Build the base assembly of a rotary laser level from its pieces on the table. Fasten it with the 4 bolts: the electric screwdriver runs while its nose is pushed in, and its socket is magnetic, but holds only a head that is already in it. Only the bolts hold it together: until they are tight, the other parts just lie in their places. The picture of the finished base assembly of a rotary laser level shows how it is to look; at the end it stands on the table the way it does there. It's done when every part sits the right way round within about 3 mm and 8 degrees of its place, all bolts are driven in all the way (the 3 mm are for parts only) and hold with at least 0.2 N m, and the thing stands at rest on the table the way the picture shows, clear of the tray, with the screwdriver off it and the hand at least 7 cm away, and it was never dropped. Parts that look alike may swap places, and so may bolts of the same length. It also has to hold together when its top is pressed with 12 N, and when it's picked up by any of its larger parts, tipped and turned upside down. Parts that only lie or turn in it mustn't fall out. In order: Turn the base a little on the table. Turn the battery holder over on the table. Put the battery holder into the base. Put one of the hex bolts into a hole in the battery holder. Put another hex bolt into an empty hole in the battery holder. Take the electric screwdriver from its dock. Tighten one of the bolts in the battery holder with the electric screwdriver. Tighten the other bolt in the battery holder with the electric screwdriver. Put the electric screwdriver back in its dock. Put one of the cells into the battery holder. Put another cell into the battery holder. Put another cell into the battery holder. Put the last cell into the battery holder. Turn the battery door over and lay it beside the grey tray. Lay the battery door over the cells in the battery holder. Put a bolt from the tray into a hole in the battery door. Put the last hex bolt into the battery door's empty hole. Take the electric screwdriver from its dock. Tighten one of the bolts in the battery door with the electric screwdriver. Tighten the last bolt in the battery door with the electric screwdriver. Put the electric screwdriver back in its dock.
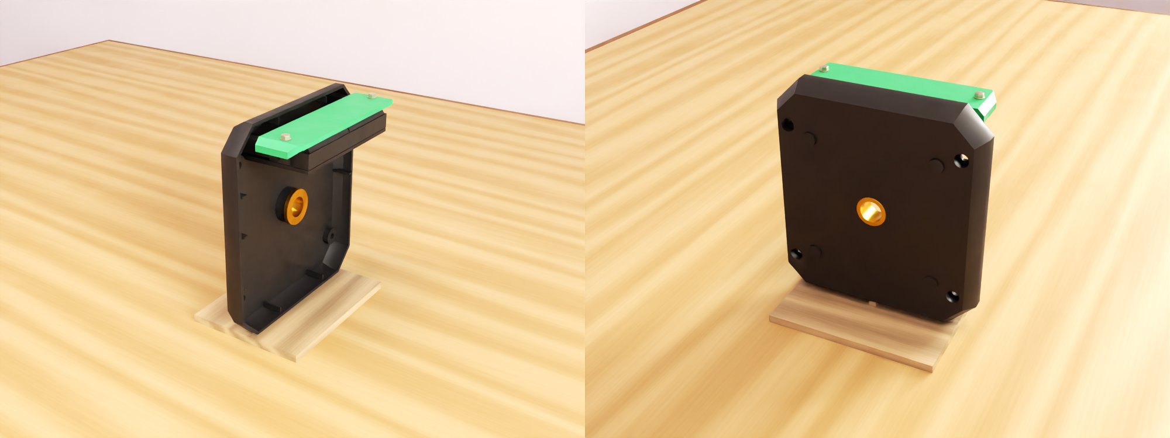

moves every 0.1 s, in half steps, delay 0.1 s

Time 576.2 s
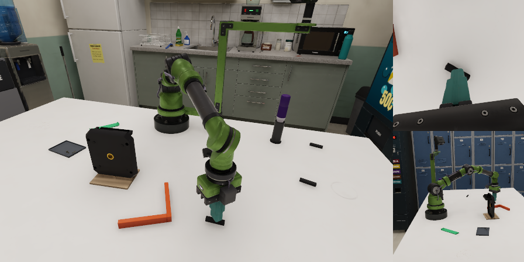C528 R518614350501600499589500545001e489535420

R499500497496532499518
R501500496496534499500
R499498494496534499510
R497498493494534498500
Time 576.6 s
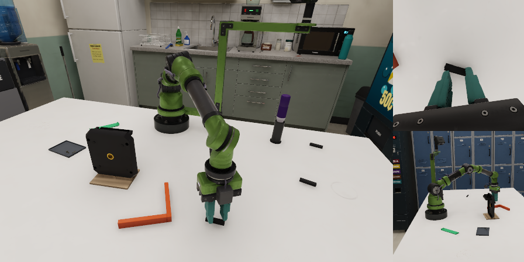C528 R518614350501600496597500523033e489534421

R501500496494534498509
R499500494496534499500
R499500494496534499500
R499500494496532499500
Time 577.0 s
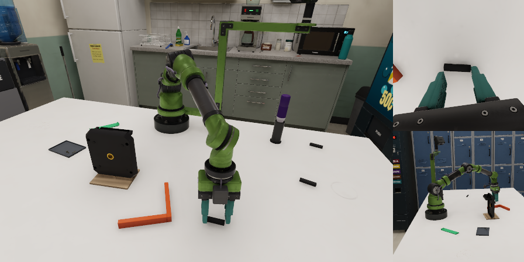C528 R517614348500600492600499497046e490532422

R498500496497530501511
R498498496497524501500
R499500497497516501500
R500500500
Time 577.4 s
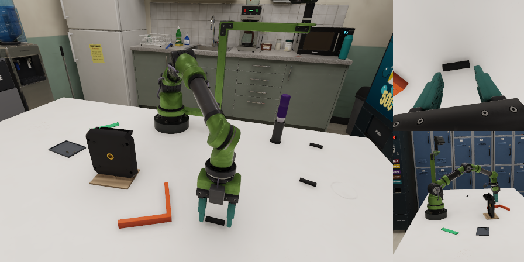C528 R517614347498599489597499476057e492532422

hold
hold
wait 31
R500502500496502502500
R498504499491502503500
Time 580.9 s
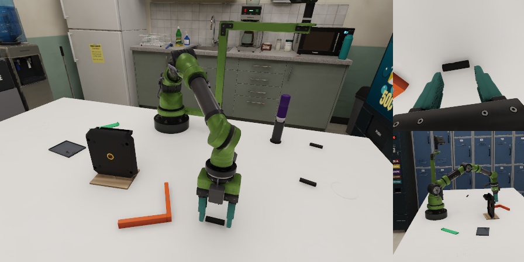C528 R517614348498599489597499476057e492532422

R498508499491502503500
R497510501494500501500
R500508500497500501500
hold
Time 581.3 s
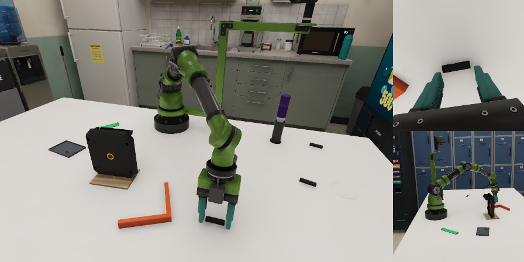C528 R517615347496599484597500475057e493529424

hold
R500500500500500500495
hold
hold
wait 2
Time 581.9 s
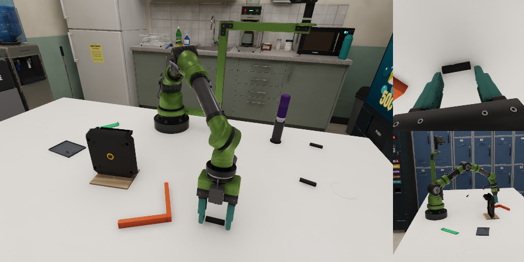C528 R517616347496599483597500474054e493529424

R500500500500500500495
hold
R500500500500500500495
hold
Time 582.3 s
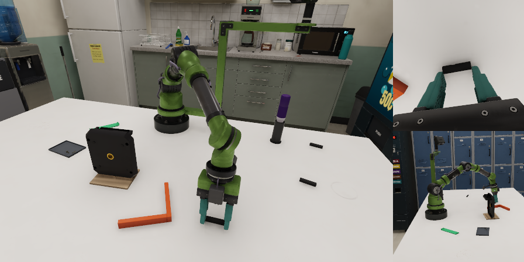C528 R517616347496599483597500474048e493529424

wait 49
R499486502
R498468503
R490456508500508500500
R480456511500520500500
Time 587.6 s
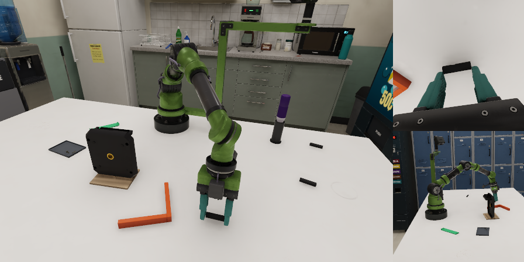C528 R516612348496598483597499474048e493527425

R474460516503530499500
R469464520503536499500
R465466522503538499500
R464466521503536499500
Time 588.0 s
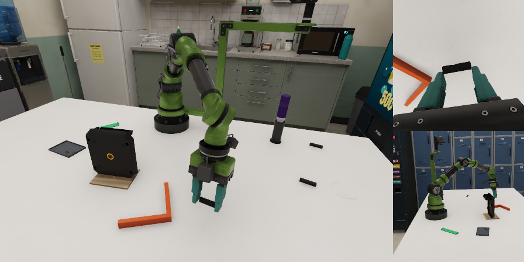C528 R509602352493599486586499449048e491519430

R464468521503536499500
R465468522501538498500
R464466524501538498500
R461466522503538499500
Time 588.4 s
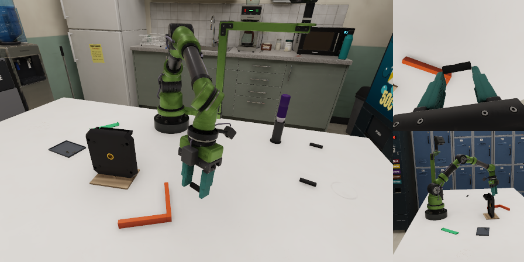C528 R503596357491599489571499430048e490515433

R464466521504538498500
R464466521501538498500
R465468522501538498500
R465468522501538498500
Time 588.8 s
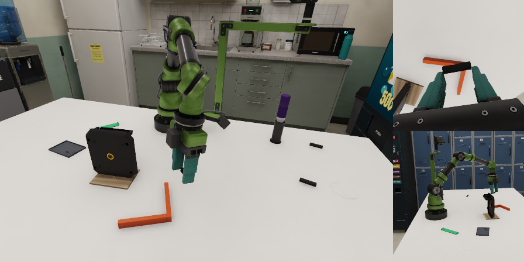C528 R494587362490599494545499411048e487508439

R464468521501538498500
R464468521501536498500
R464466521501536498500
R467466521501538498500
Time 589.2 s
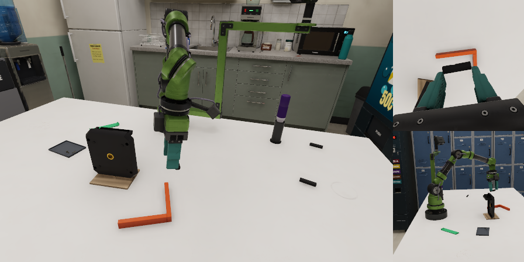C528 R487581366490599497522499402048e485505442

R467468521501538498500
R468468519499538497500
R467470521499538497500
R465470522501536498500
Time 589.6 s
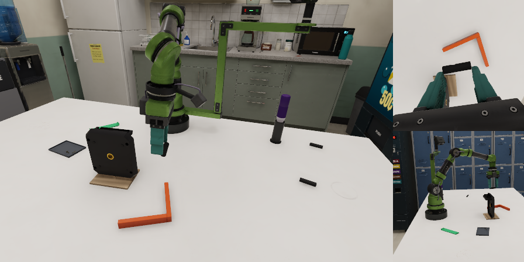C528 R479573371492600500489499401048e482501447

R464474524501536498500
R464474524499538497500
R466478525499538497500
R466480525499538497500
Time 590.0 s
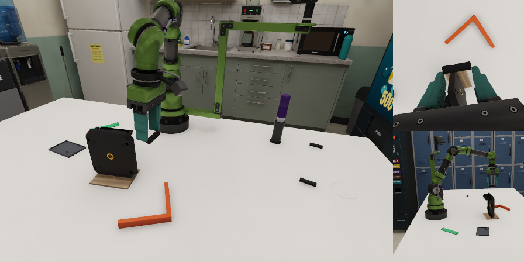C528 R472568376494600501465499406048e481499451

R468482526499538497500
R466484528500538500500
R465488530500536500500
R465492530498536499500
